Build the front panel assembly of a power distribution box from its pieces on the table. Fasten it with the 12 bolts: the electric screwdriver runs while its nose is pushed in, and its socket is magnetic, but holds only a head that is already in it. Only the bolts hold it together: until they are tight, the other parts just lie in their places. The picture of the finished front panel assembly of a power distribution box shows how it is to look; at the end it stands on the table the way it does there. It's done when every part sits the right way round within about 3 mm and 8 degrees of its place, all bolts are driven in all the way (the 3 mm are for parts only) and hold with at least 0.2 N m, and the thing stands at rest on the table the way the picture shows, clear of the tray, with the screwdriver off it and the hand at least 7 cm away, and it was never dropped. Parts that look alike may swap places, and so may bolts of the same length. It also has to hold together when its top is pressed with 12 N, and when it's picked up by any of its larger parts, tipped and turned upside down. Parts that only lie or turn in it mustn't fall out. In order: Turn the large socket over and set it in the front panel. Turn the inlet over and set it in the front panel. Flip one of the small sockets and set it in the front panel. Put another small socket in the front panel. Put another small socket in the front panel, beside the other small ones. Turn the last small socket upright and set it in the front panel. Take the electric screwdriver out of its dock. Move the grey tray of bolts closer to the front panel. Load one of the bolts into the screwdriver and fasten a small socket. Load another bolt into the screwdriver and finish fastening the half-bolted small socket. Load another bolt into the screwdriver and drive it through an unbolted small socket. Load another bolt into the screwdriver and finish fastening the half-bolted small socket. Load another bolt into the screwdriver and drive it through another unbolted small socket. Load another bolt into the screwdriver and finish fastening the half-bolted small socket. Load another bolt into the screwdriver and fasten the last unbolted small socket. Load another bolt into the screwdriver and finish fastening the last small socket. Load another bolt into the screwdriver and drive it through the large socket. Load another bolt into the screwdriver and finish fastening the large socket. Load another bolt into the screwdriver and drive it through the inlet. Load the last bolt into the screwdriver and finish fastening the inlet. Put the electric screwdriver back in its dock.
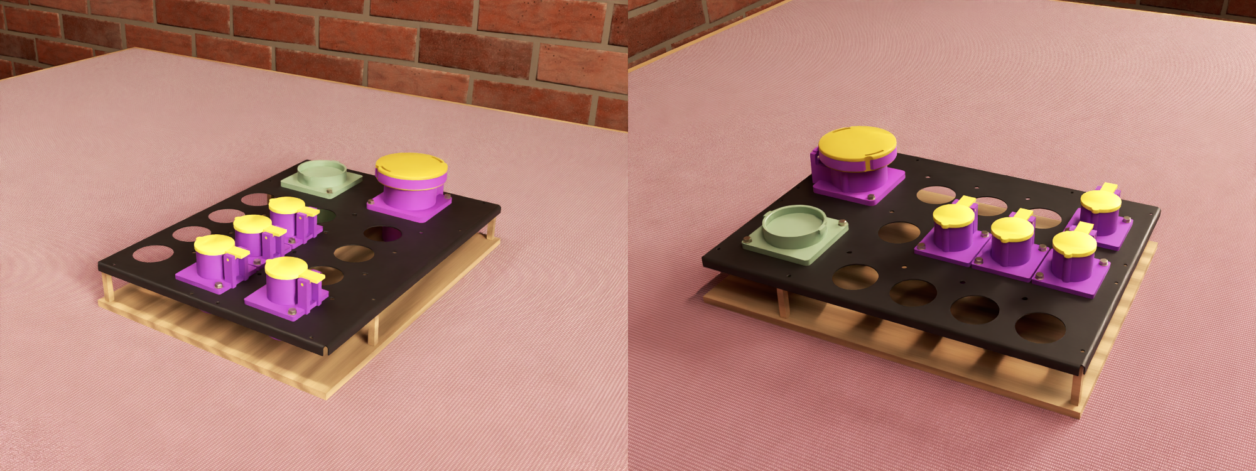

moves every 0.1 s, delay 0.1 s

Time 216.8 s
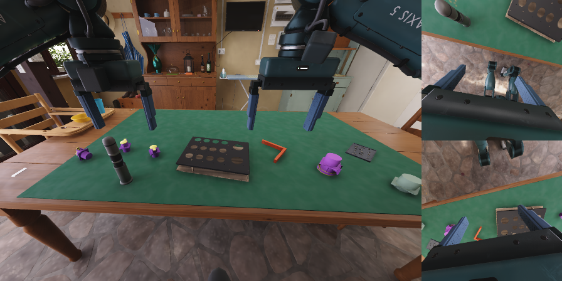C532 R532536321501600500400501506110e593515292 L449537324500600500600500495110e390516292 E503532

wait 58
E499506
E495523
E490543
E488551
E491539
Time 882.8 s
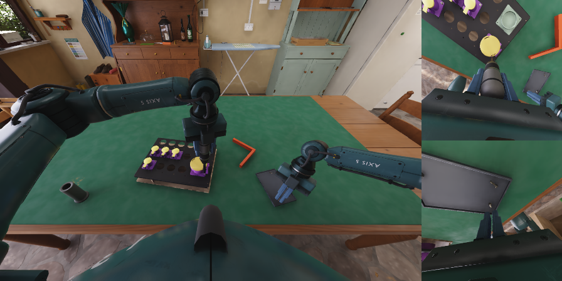C544 R559632307470591471569499428006e621554272 L491588328497600504597501526035e419541313 E500544

hold
hold
hold
hold
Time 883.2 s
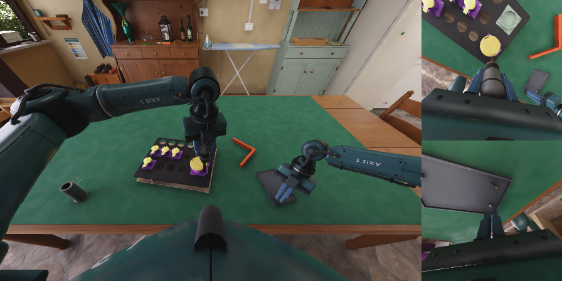C544 R559631308470591471569500428006e621553272 L491587328497600504597501526035e419541313 E500544

hold
hold
hold
hold
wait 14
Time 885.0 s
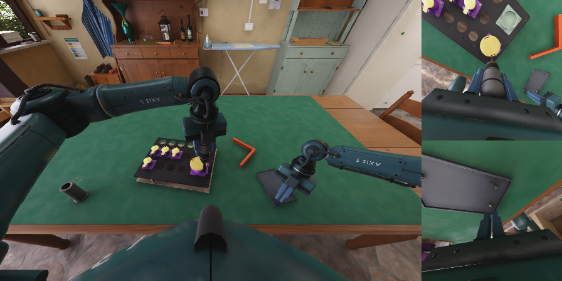C544 R559631308470591471569500428006e621553272 L491587328497600504597501526035e419541313 E500544

R500500499498497502500
R500501499495493504500
R500502499494492505500
R501502499495492505500
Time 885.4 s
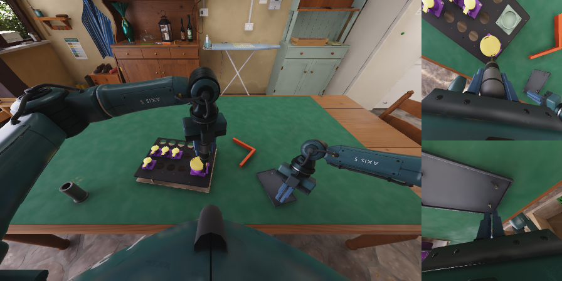C544 R559631307469588465574499433006e620554274 L491587328497600504597501526035e419541313 E500544

R500503499
R500504499
R500504499500500500500
R500503500
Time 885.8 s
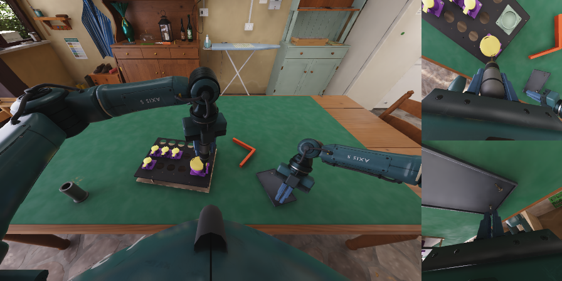C544 R559633307468586460577500437006e619555275 L491587328497600504597501526035e419541313 E500544

R500503500
R500503500
hold
R500501500
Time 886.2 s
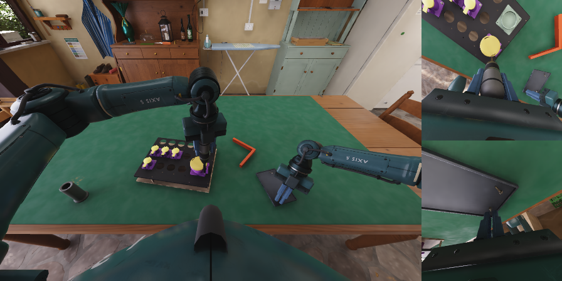C544 R559634307468586460577500437006e619556275 L491587328497600504597501526035e419541313 E500544

R500501500
R500502500
R500502500
R500502500
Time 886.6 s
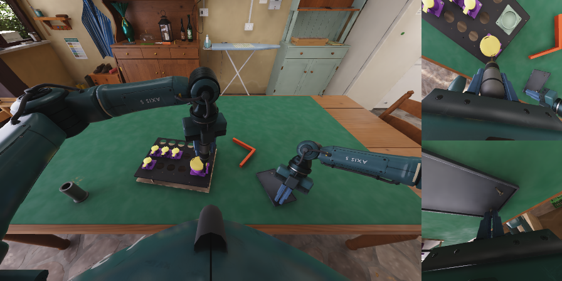C544 R559635307468586460577500437006e619556275 L491587328497600504597501526035e419541313 E500544

R500500500
hold
hold
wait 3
R500500499500500500494
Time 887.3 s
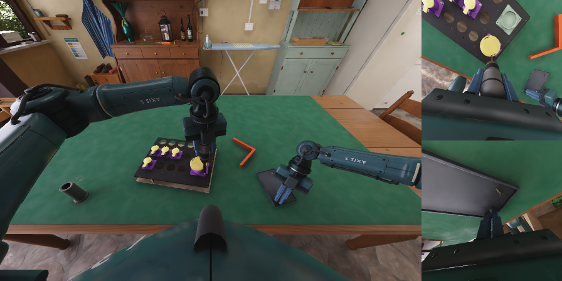C544 R559635307468586460577500437006e619556275 L491587328497600504597501526035e419541313 E500544

hold
hold
hold
hold
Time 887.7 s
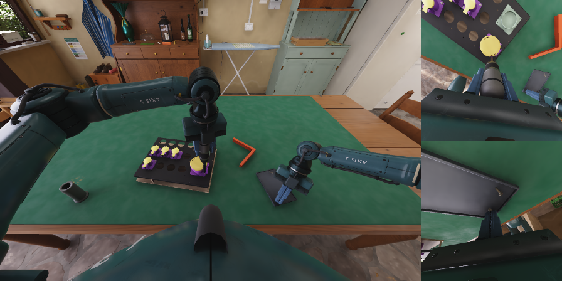C544 R559635307468586460577500437000e619556275 L491587328497600504597501526035e419541313 E500544

hold
hold
hold
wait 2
R500499501500502500500
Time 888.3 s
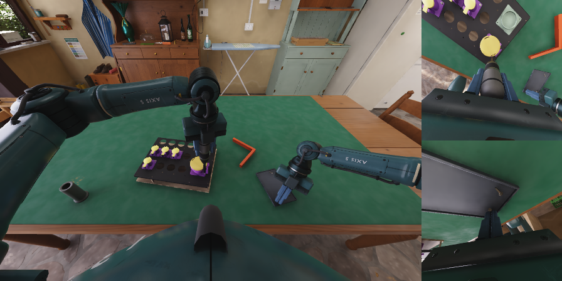C544 R559635307468586460577500437002e619556275 L491587328497600504597501526035e419541313 E500544

R500499503500505500500
R500499504500508500500
R500500504500508500500
R500500504500507500500
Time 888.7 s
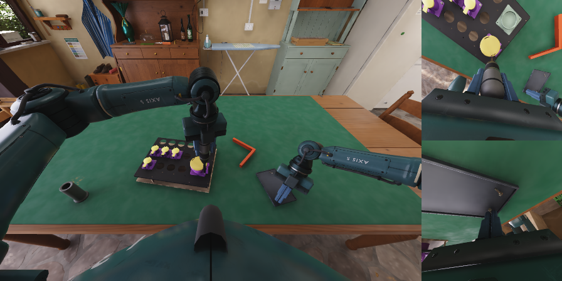C544 R559634308465586463572500430002e619556274 L491587328497600504597501526035e419541313 E500544

R500500503
R500500501500502500500
hold
R500500500500501500514
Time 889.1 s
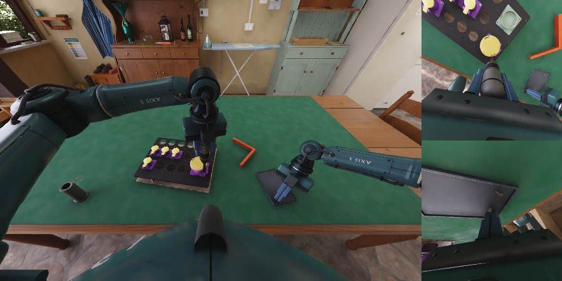C544 R559634309463586465568500427002e620556274 L491587328497600504597501526035e419541313 E500544

R500500500500500500506
R500501500502500498500
R500501500506500493500
R501501501510500489500
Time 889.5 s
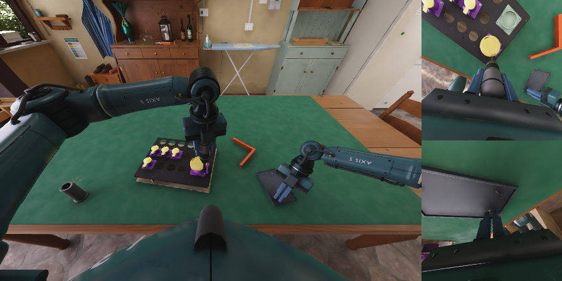C544 R559635309465587467568499426006e620555273 L491587328497600504597501526035e419541313 E500544

R501500501512500488500
R500501500512500488500
R500501500511500488500
R500502500511500488500
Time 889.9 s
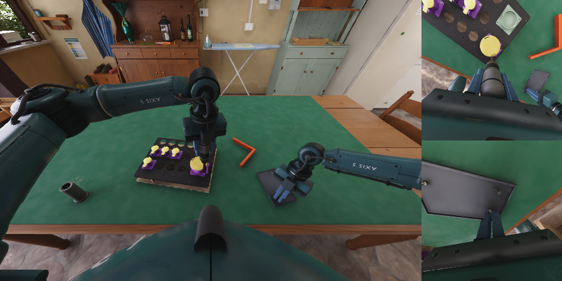C544 R560635309481597482568500426006e621553273 L491587328497600504597501526035e419541313 E500544

R501502500511500488500
R501502500510500490500
hold
hold
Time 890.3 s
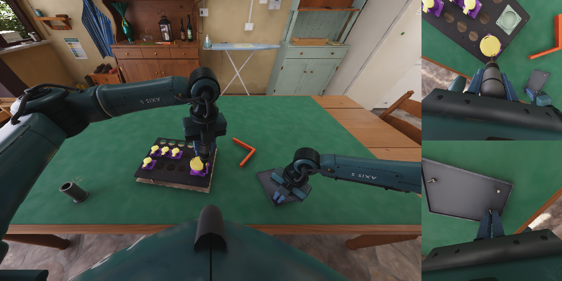C544 R560636310496600497568500426006e620553274 L491587328497600504597501526035e419541313 E500544

hold
R500500500500500500494
hold
hold
hold
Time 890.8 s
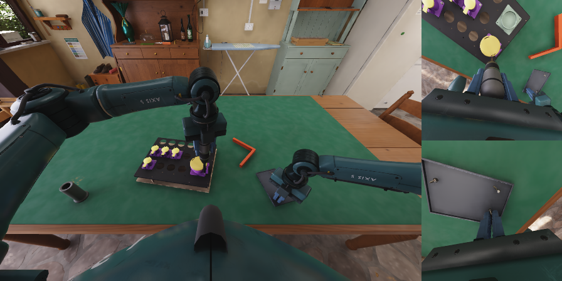C544 R560636310497600497568500426004e620553274 L491587328497600504597501526035e419541313 E500544

hold
hold
hold
hold
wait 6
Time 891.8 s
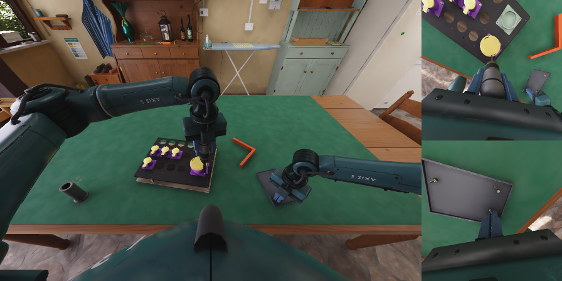C544 R560636310496600497568500426002e620553274 L491587328497600504597501526035e419541313 E500544

hold
hold
hold
hold
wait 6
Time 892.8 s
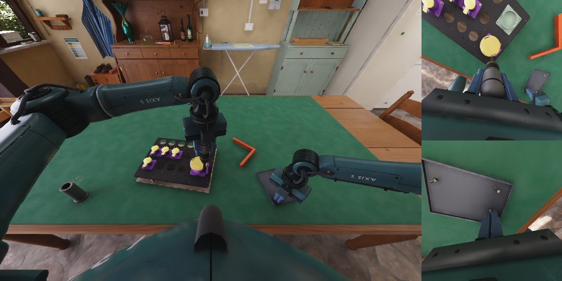C544 R560636310496600497568500426002e620553274 L491587328497600504597501526035e419541313 E500544

hold
hold
hold
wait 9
L499501500
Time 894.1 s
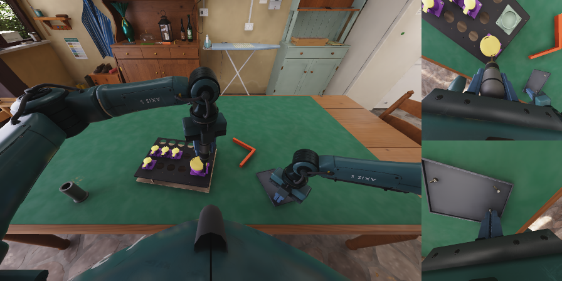C544 R560636310496600497568500426002e620553274 L491587328497600504597501526035e419541313 E500544

L499503500
L499503500
L499502500
hold
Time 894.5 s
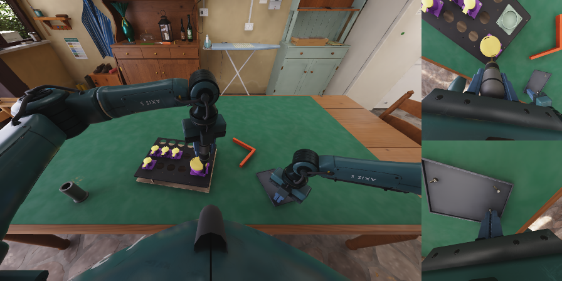C544 R560636310496600497568500426002e620553274 L491589328497600504597501526035e418541313 E500544

L500501500
L500501500
L500501500
L500501500
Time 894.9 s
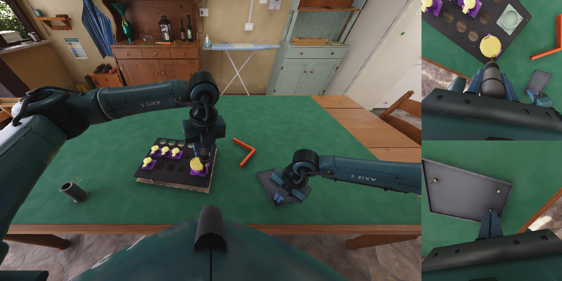C544 R560636310496600497568500426002e620553274 L491590328497600504597501526035e418542313 E500544

L500501500
L500502500
L499502500
L500502500
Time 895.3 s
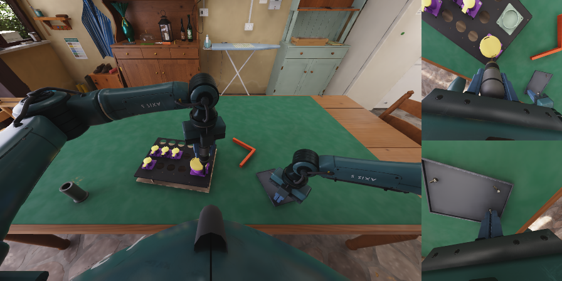C544 R560636310496600497568500426002e620553274 L491591328497600504597501526035e418543313 E500544

L500501500
L500501500
L500501500
L500499500
hold
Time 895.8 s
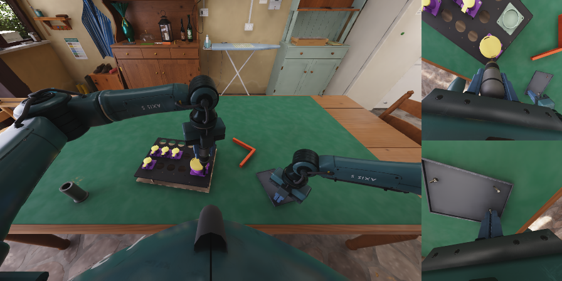C544 R560636310496600497568500426002e620553274 L491592328497600504597501526035e418543313 E500544

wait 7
L500500500
L500502500
L500504500
L500506501
L500506501
hold
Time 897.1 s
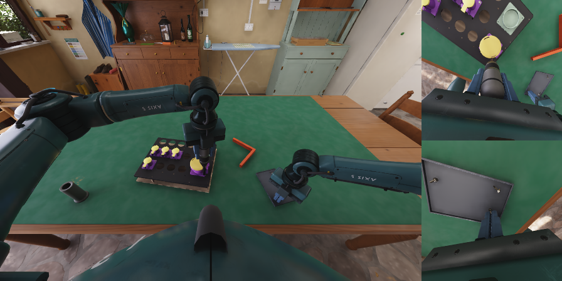C544 R560636310496600497568500426002e620553274 L491592328497600504597501526035e418543313 E500544

hold
L500504500
hold
hold
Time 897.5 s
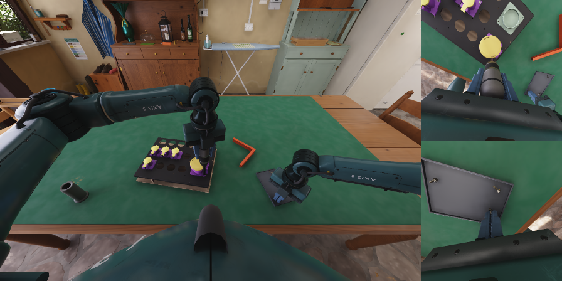C544 R560636310496600497568500426002e620553274 L491593328497600504597502526035e418543313 E500544

L500505501
hold
hold
L499504500
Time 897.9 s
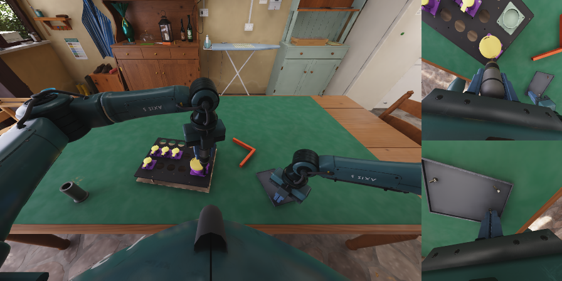C544 R560636310496600497568500426002e620553274 L491593328497600504597502526035e418544313 E500544

hold
hold
hold
hold
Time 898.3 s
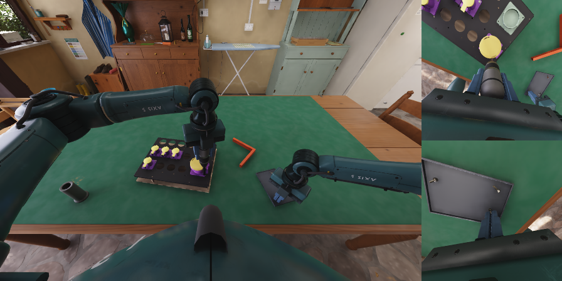C544 R560636310496600497568500426002e620553274 L491593328498600504597501526035e418544313 E500544

hold
hold
hold
hold
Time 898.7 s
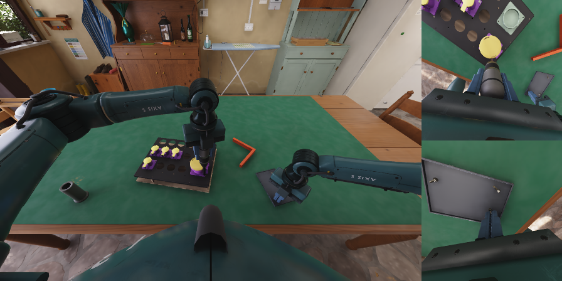C544 R560636310496600497568500426002e620553274 L491593328497600504597501526035e418544313 E500544

hold
hold
L500504501
hold
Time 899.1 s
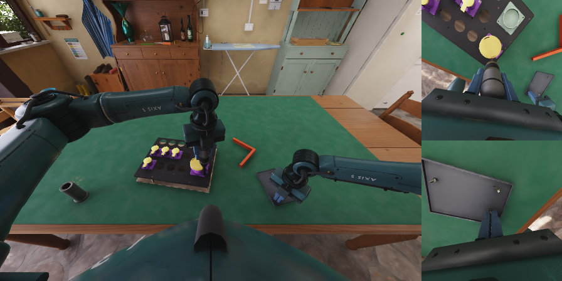C544 R560636310496600497568500426002e620553274 L491593328497600504597501526035e418544313 E500544

hold
L500504500
hold
L500505501
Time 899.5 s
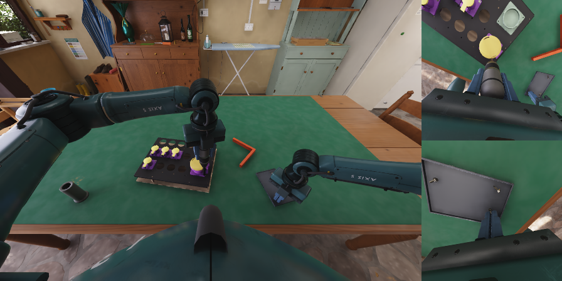C544 R560636310496600497568500426002e620553274 L491593328497600504597502526035e418544313 E500544

hold
hold
hold
hold
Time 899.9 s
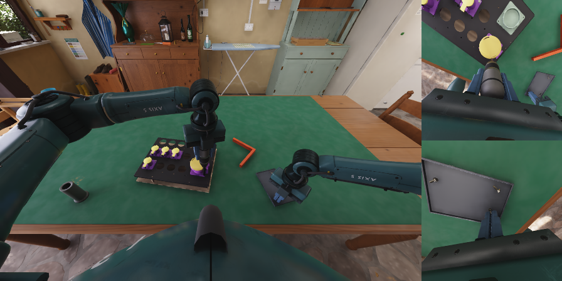C544 R560636310496600497568500426002e620553274 L491594328497600504597502526035e418544313 E500544

hold
hold
hold
hold
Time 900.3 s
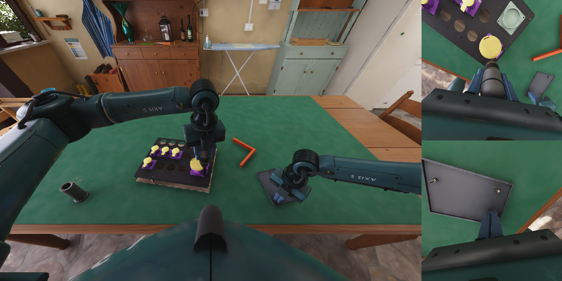C544 R560636310496600497568500426002e620553274 L491594328497600504597502526035e418544313 E500544

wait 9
R500499500 L500503500
R500497500 L500502500
R499495500500499501500 L500499500
R499493500500496502500 L500495500
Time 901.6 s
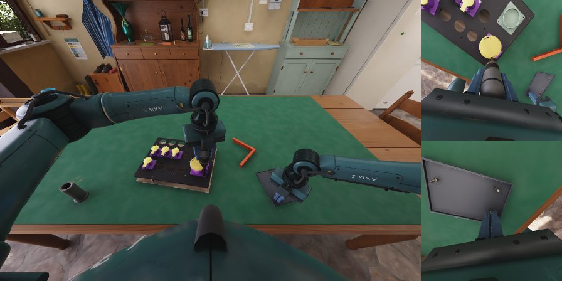C544 R560635309496600497568500427002e620553273 L491593328497600504597502526035e418544313 E500544

R498491501500491503500 L500490500
R496490501501486504500 L500480499
R494491501501482506500 L502473498
R493494502501477508500 L507472496501501497500
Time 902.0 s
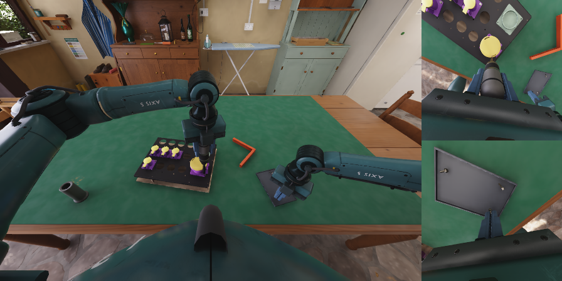C544 R558631310491599496580505441002e621552272 L491586327497600504597501526035e419540313 E500544

R493495503502474509500 L514475493501503494500
R492496502503473510500 L522479488502506490500
R492496502503472510500 L531484482503508487500
R491496502504472510500 L540490478504509483500
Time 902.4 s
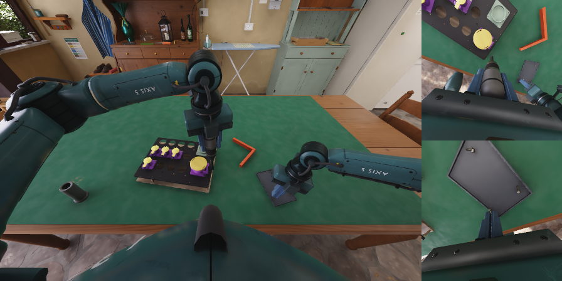C544 R555629311479598494595519476002e622551271 L500578323511599507597488519035e420538313 E500544

R491496502505472510500 L543497477504509482500
R492496502506473510500 L540503479504508483500
R492496503507473511500e500498500 L533506484504507487500
R492496503508473511500 L524508490503505491500
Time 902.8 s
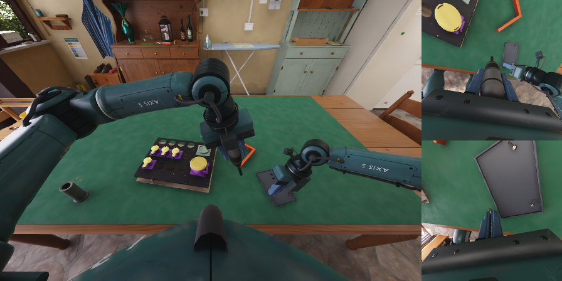C544 R552628312468594491593534516002e622551270 L516578314535593510593465506035e424544314 E500544

R492496503509473511500 L516509494502503494500
R492497502509474511500 L509508498
R492496503510474511500 L504505500
R491496503510475511500
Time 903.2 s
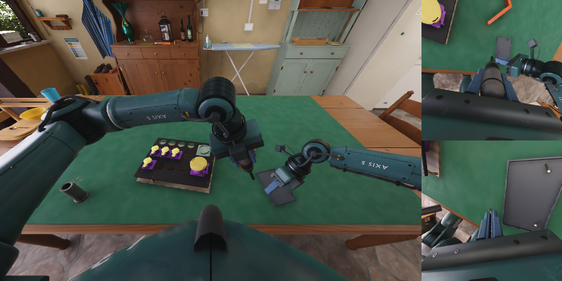C544 R548626314457589488573542554002e622552270 L521582313540591511592460503035e426547314 E500544

R491496502511475512500
R491495503512475512500
R492495503513476512500
R492496503514477512500
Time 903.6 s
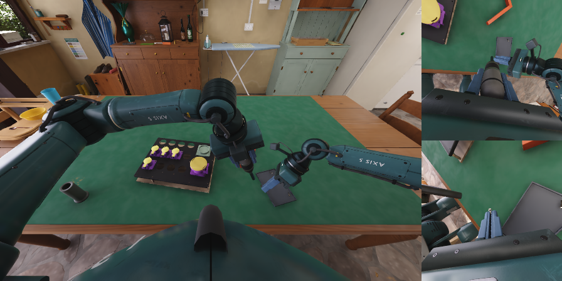C544 R544624315447583485541541582002e621554270 L521582313540591511592460503035e426547314 E500544

R493496501514477512500
R493495502515477512500
R492496503515478513500
R492496503516479513500
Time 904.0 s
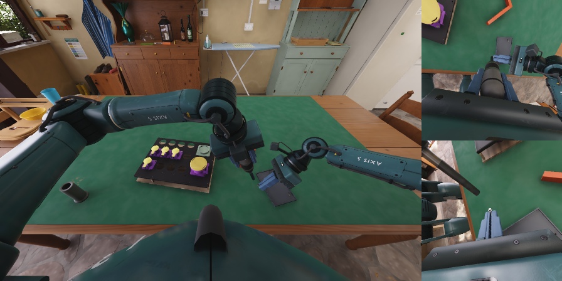C544 R541622316437576483505526597002e621557270 L521582313539591511592460503035e426547314 E500544

R493496502515481512500
R494496501513484510500
R495497501510488507500e499501503
R497498500507492505500
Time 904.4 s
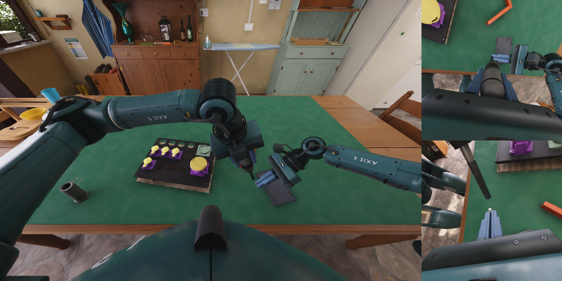C544 R538621317431570481479506598002e620558271 L521582313539591511592460503035e426547314 E500544

R498498501505495503500
hold
R500500500
hold
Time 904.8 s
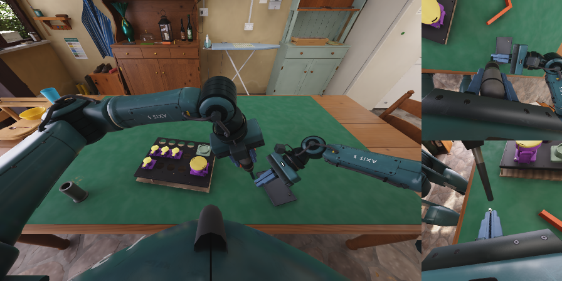C544 R538620317430569481475501597002e620558271 L521581313539591511592460503035e426547314 E500544

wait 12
L501501499
L503505496
L505509495
L505509496
